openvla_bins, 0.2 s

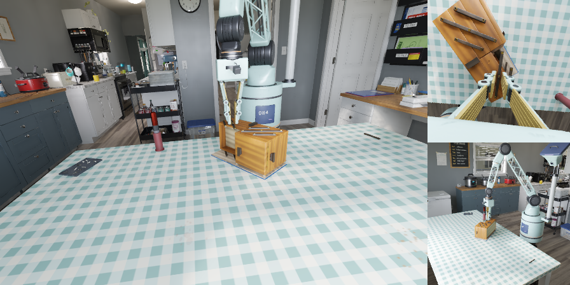R 82 -106 878, 6 92 40, -100 7 -2, 17. Base. Camera 430, -6 -92 -39

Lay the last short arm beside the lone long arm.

133 116 124 128 125 127 25 128 128 128
